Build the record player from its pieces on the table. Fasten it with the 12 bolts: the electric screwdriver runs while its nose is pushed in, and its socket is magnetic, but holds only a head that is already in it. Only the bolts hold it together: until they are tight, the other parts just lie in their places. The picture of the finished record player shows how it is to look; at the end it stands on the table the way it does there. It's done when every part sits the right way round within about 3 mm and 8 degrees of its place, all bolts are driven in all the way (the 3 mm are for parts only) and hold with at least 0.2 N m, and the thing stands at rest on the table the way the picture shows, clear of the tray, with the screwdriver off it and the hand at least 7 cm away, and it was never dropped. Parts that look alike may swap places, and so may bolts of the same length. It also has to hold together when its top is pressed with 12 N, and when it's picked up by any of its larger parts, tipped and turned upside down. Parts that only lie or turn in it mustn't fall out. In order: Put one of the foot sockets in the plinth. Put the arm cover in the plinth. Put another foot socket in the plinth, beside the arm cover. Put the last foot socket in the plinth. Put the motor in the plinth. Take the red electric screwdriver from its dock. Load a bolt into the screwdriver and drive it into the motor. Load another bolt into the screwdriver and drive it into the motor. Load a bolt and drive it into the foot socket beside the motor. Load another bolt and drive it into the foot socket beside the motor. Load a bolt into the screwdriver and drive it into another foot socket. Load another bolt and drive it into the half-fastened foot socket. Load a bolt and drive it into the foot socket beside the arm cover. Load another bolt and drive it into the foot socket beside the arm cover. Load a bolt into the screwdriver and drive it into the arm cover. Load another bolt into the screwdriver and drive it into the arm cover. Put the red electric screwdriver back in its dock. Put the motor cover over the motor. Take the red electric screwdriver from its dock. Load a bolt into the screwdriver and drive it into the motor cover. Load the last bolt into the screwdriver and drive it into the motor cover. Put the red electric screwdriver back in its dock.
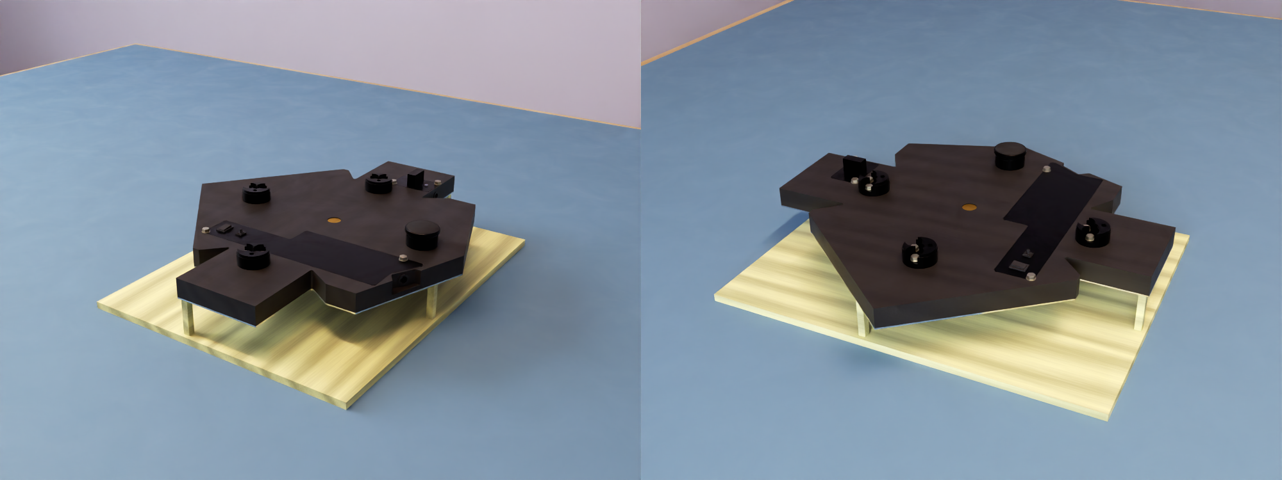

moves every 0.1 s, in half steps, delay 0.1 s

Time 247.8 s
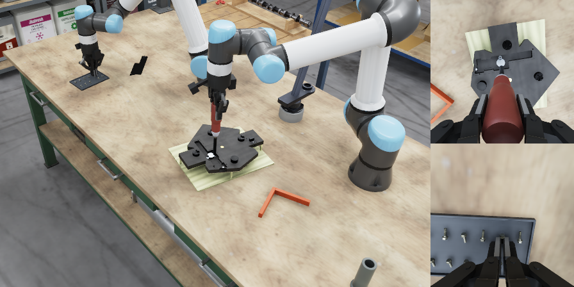C540 R373759681502600498563500578002 L510705539499600501466499594037

hold
hold
L500506500
hold
hold
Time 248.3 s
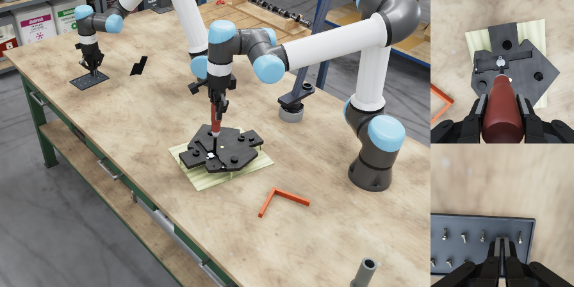C540 R373759681502600498563500578002 L510705539499600501466499594037

hold
hold
L500506500
hold
hold
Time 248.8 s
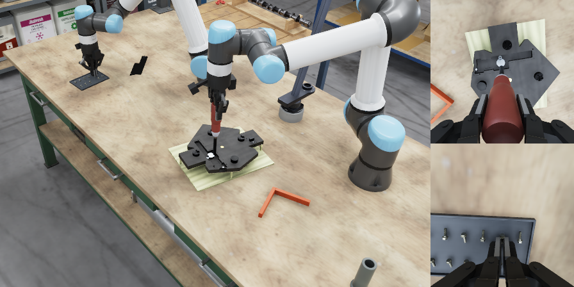C540 R373759681502600498563500578002 L510705539499600501466499594037

hold
L500506502
hold
L500508500
hold
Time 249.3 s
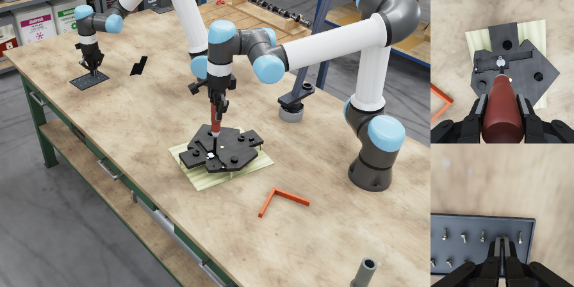C540 R373759681502600498563500578002 L510705539499600501465499594037

hold
L502506500
hold
hold
hold
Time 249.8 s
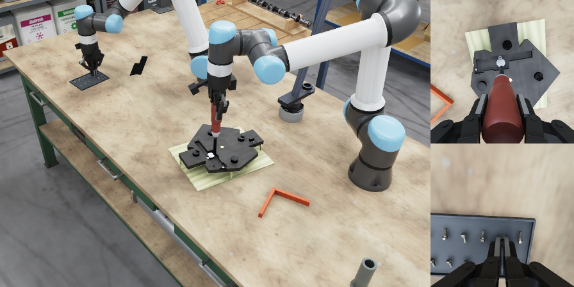C540 R373759681502600498563500578002 L510705539499600501466498594037

hold
hold
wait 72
R500500500 L500504500
R500496500 L500500500
R502488500 L500492500
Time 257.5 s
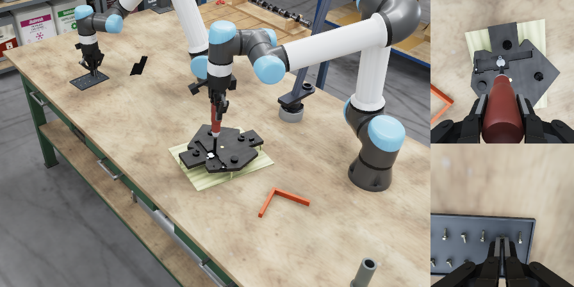C540 R373759681502600498563500578002 L510705539499600501466498594037

R504476497502502500500 L500478500
R511466492505508497500 L498460502
R523462483511514494500 L493442508
R537464474518520490500 L487440517
R549468463526528486500 L481444526
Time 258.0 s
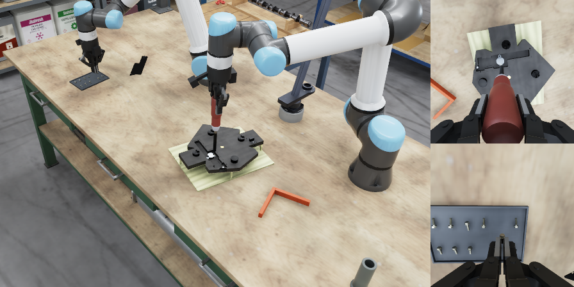C540 R376752679504600502567496574002 L510698539499600501466498594037

R560474453531536481500 L474452540
R569482441534542479500 L464460554
R574488435538544478500 L455472567
R576490435540544477500 L448482574
R578492435540546475500 L445488581
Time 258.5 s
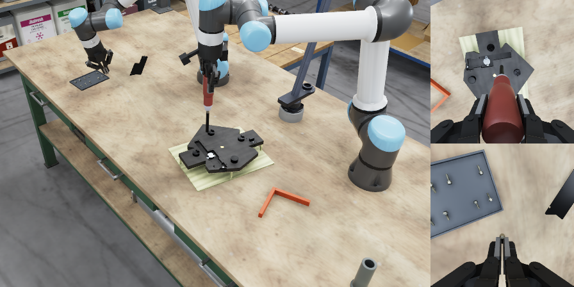C540 R391746668521595522583471547002 L503686550499600501466499594037

R580492434540548475500 L446488585
R580492434540548475500 L448486582
R580494432538548476500 L447488581
R579496430538548476500 L450490576
R579494430540548475500 L452494571
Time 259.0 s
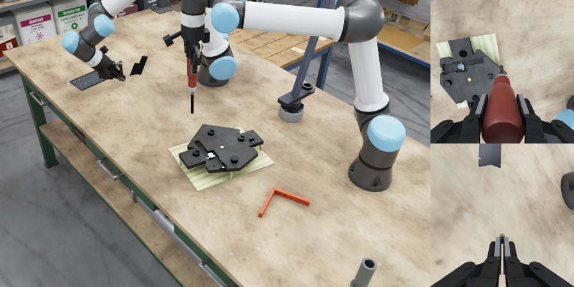C540 R414744648555574539583445489002 L487683574499600501466499594037

R577494431540548475500 L457500560
R579494428538550476500 L466508550
R581494426538550476500 L475510538
R579492426540550475500 L485510524
R577490427540550477500 L490508512
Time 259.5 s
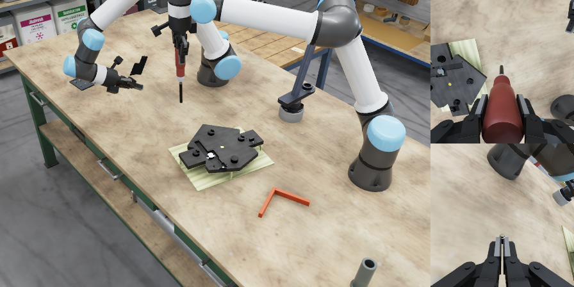C540 R435742629583547530555444437002 L477684589499600501466499594037

R577490427538550478500 L497508505
R577492427538550478500 L500504500
R581494426538550478500
R579494428538550478500
R575494431537548480500 L500498500
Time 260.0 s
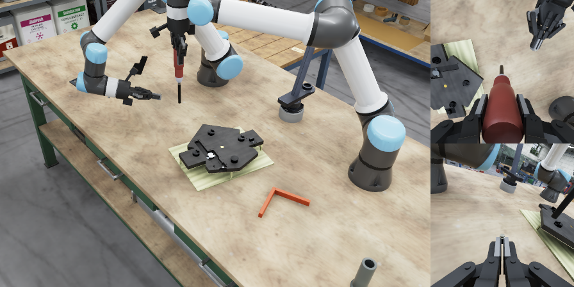C540 R456740609597522504511467406002 L476686591499600501466498594037

R565494439533542483500
R555496450527536484500
R539498463520528488500
R527500474515520493500
R515500485509512496500
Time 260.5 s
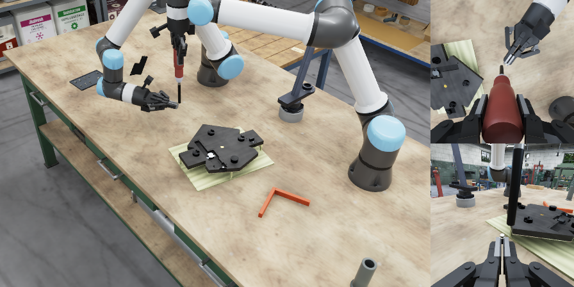C540 R472738594596510475475496403002 L476686591499600501466498594037

hold
R500500498500504500500
hold
R500500500
hold
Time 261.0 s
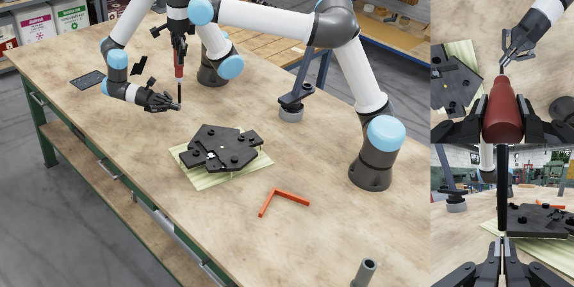C540 R474738592595509469469500405002 L476686591499600501466498594037

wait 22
L500502500
L500504500
L500504500
L500504500
L500504500
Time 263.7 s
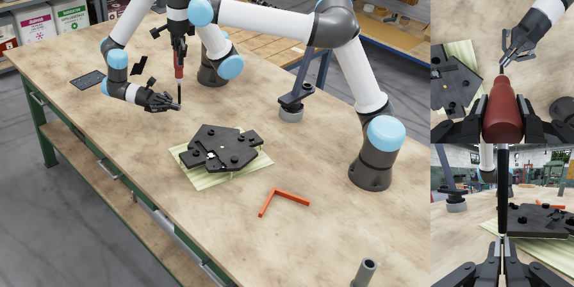C540 R474738592595509469469500405002 L476687591499600501466498594037

L500504500
L500504500
L502504500
L502506500
L500508502
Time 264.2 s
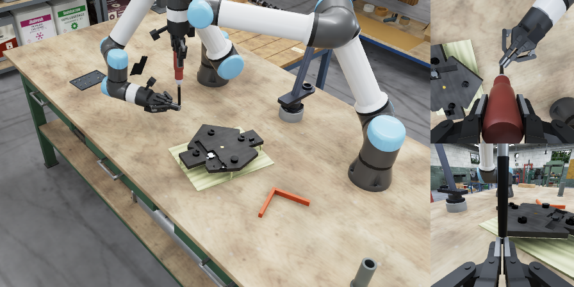C540 R474738592595509469469500405002 L476688591499600501466498594037

L500512502
hold
L500508500
L500506500
L500500500
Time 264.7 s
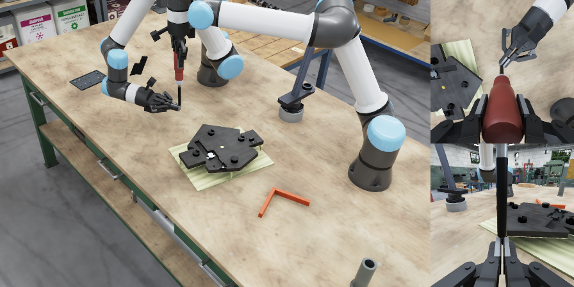C540 R474739592595510469469500405002 L476689591499600501466498594037

L500496500
hold
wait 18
L500500500
L500496498
L500490498
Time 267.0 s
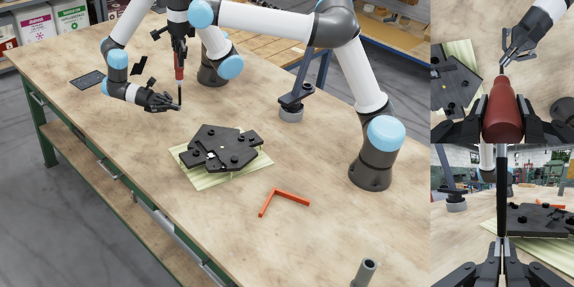C540 R474738592595510469469500405002 L476688591499600501466498594037

L500484500
L500482502
L500486502
hold
L500498500
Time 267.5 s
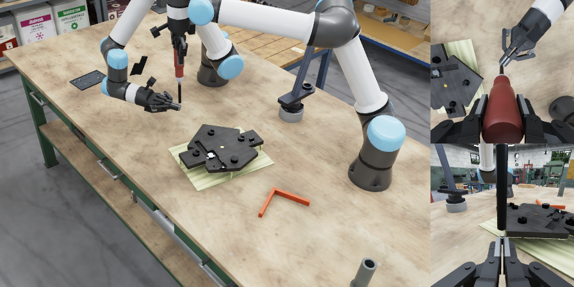C540 R474738592595509469469500405002 L476685591499600501466498594037

hold
hold
hold
hold
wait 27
R500500500499500496500
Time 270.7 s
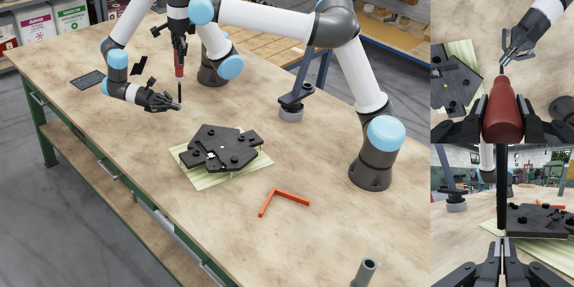C540 R474738592595509469469500405002 L476685591499600501466498594037

R500500500498500492500 L500500500
R502502500498500488500 L500502498
R502502500495500487500 L500504500
R502500500496500489500 L500504500
R500500500499500494500
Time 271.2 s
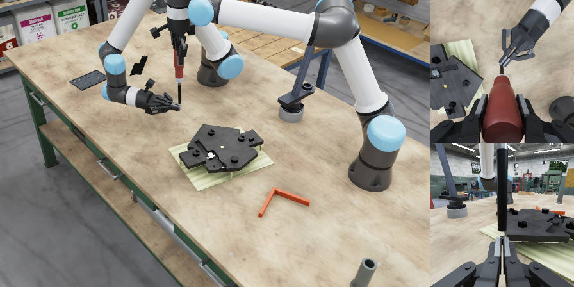C540 R474738592595501469469500405002 L476686591499600501466498594037

hold
hold
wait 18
L500500500
L500504500
L502506500
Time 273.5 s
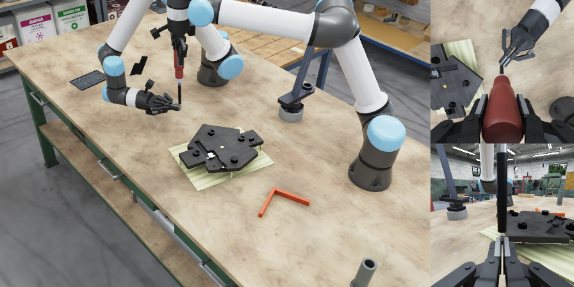C540 R474738592595499469469500405002 L476687591499600501466498594037

L502504500
L500504500
L500504500
L500506500
R500498500 L500508500
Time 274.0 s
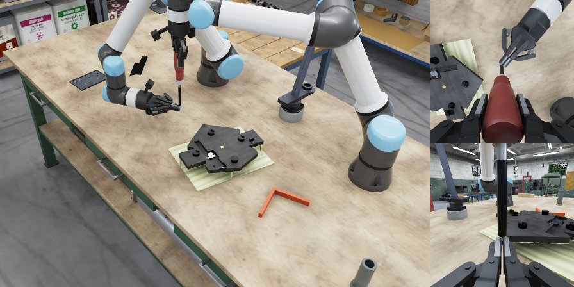C540 R474739592595499469469500405002 L477688591499600501466498594037

L500512500
L500512500
hold
L500506500
L500500500
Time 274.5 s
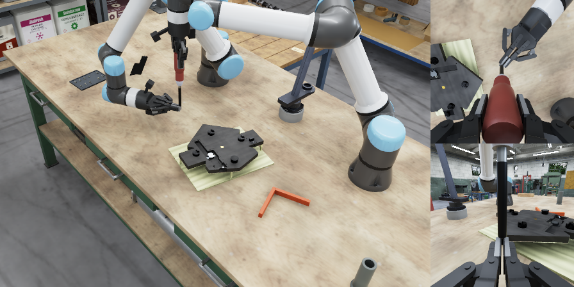C540 R474739592595500469469500405002 L477689591499600501466498594037

L500498500
L500500500
hold
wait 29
R500500500500500498514
R500500500500500498509
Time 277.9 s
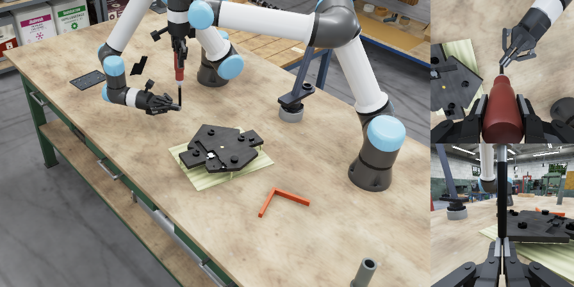C540 R474739592595499469469500405002 L477689591499600501466499594037

R500500500500500500500
hold
hold
R496500501 L500494498
R489500504 L503492493
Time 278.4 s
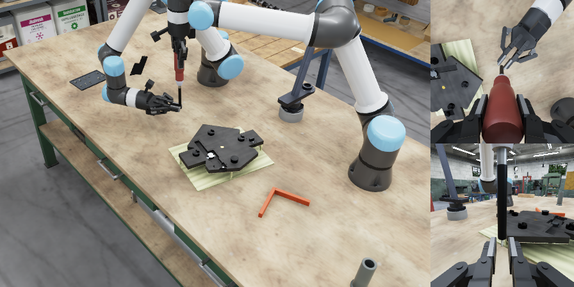C540 R474739592595499469469501405015 L477689591499600501466498594037

R478500513496496503500 L508490482
R467500519491490504500 L516492468
R453500528485484507500 L523494454
R438500537478476513500 L529494443
R428502548469466517500 L536496429
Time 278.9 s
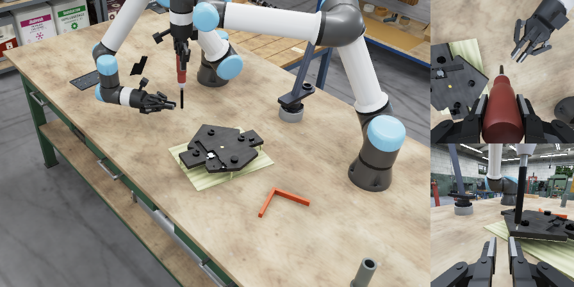C540 R467739596597500475475494403015 L480688584499600501466498594037

R424506557463458520500 L544500417
R421506562460454523500 L545504413
R420504566456452524500 L545506413
R418506568456450524500 L545506415
R416506569456450526500 L547506414
